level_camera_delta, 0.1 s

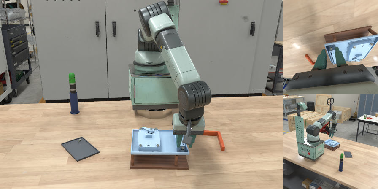R 150 460 767, 0 92 40, -100 0 1, 30. Camera 573, 0 35 94, 100 -1 0

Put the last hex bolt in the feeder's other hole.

R495499502500500500500
